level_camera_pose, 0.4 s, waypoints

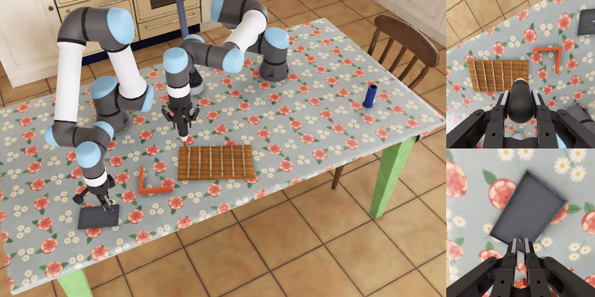R -454 1325 954, -1 100 -1, -63 0 78, 10. L -161 1096 1140, 0 100 -1, -100 0 -3, 36. Camera 2151, -1 73 68, 100 1 0
R387831489499600499437500578010 L460774535500600499400500497036

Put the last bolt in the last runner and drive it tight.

R390834493499600499408500539010 L460774535500600499400500497027
